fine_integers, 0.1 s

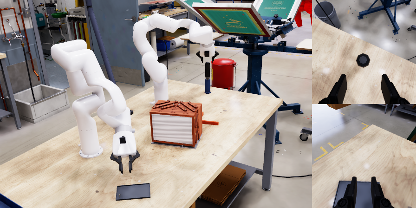R 461 -483 135, 53 -60 -61, -75 -66 0, 26. L 219 688 270, -22 45 -87, 90 44 0, 62. Camera 1299 -1315 907, -57 73 -39, 80 59 -7
46122,-48270,13485,23069,-10409,11392,2618,21945,68771,26981,-14186,-22631,-3780,6243

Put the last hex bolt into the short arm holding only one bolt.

44315,-49962,8880,22193,-9999,12451,2618,21948,68771,26981,-14186,-22632,-3772,6243
